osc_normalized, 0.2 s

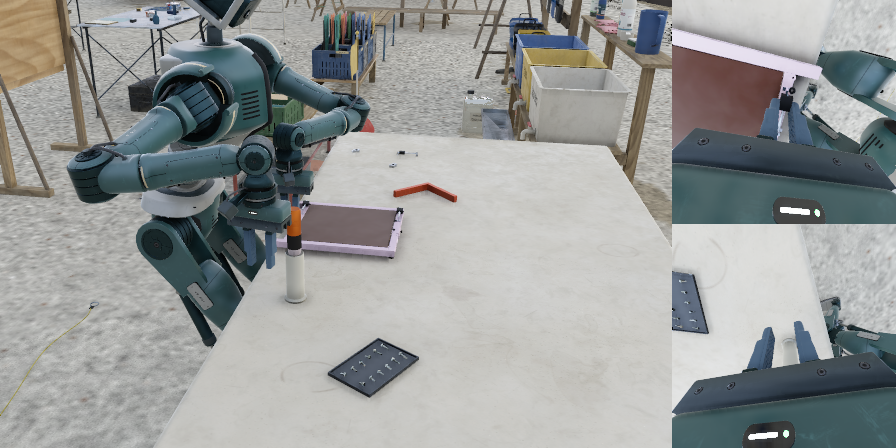R 270 -491 152, 0 0 -100, -98 18 0, 29. L 230 -90 65, 0 0 -100, -100 0 0, 14. Base. Camera 602 -1593 738, -15 90 -41, 99 17 1

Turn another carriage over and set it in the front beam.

[0.000, 0.000, 0.000, 0.000, 0.000, 0.000, 0.48, -0.003, -0.028, -0.061, 0.002, 0.001, -0.014, 1.00, 0.000, 0.000, 0.000]
